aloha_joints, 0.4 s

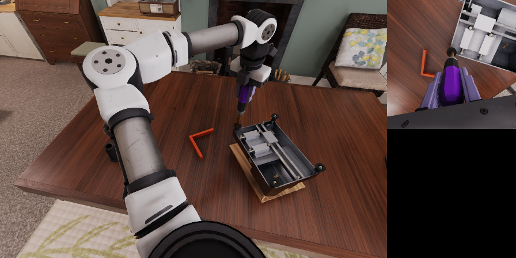R joints -44 110 86 95 72 87 -21, 770 -63 309, 8 -5 -100, -52 -86 0, 29. Torso joints 664. Base. Head 11 48. Camera 247 15 694, 66 13 -74, 19 -98 0
[-0.772, 1.917, 1.504, 1.665, 1.252, 1.520, -0.368, 0.26, 0.664, 0.000, 0.000, 0.000, 0.189, 0.839]

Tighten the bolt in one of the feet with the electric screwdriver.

[-0.684, 1.924, 1.543, 1.552, 1.225, 1.598, -0.335, 0.15, 0.664, 0.000, 0.000, 0.000, 0.188, 0.839]
